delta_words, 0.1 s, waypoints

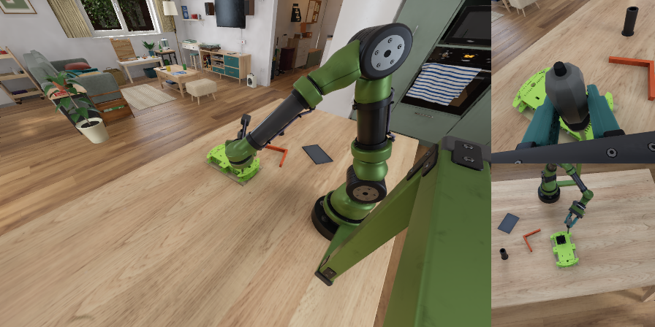R -14 361 503, 0 49 87, 100 -1 0, 36. Camera 553, 0 67 74, 100 0 0

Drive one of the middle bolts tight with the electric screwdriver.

R up 5 away 2 tipaway 0 close 36
